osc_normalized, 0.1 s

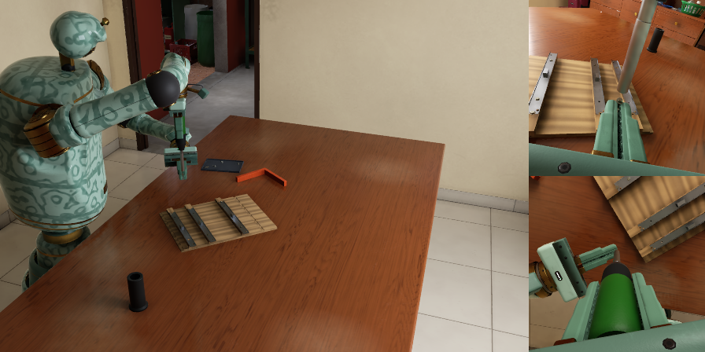R 400 40 260, 1 0 -100, 0 -100 0, 34. L 400 52 102, 9 -96 -27, -100 -9 0, 2. Base. Camera 504 -1623 937, 9 89 -45, 100 -10 1

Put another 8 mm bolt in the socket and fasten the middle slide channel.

[0.002, -0.003, -0.014, 0.000, 0.000, 0.000, 1.00, 0.000, 0.000, 0.000, 0.000, 0.000, 0.000, 1.00, 0.000, 0.000, 0.000]
